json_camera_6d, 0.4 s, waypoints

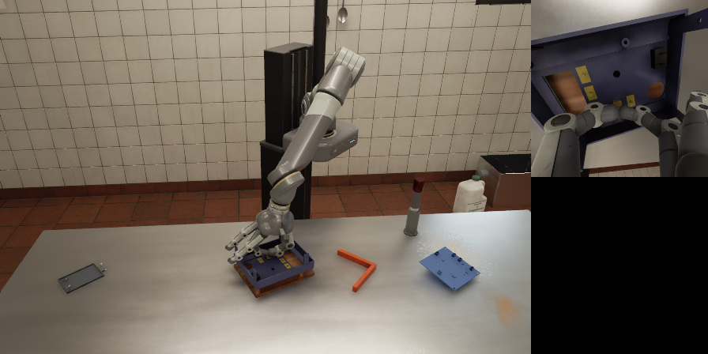R 5 242 1340, -19 86 48, -96 -5 -28, 0, tips 0 -13 158, 30 117 164, 0 8 160, -30 116 164. Base. Camera 883, -2 -88 -47
{"arm": {"position": [0.005, 0.242, 1.340], "rotation": [0.220, 0.516, -0.828, -0.957, -0.050, -0.285], "gripper": 0.000, "thumb": [0.000, -0.013, 0.158], "index": [0.030, 0.117, 0.164], "middle": [0.000, 0.008, 0.160], "ring": [-0.030, 0.116, 0.164]}, "base": [0.000, 0.000, 0.000]}

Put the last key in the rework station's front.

{"arm": {"position": [0.006, 0.246, 1.341], "rotation": [0.220, 0.515, -0.828, -0.957, -0.050, -0.285], "gripper": 0.000, "thumb": [0.000, -0.011, 0.157], "index": [0.030, 0.119, 0.162], "middle": [0.000, 0.007, 0.160], "ring": [-0.030, 0.116, 0.164]}, "base": [0.000, 0.000, 0.000]}
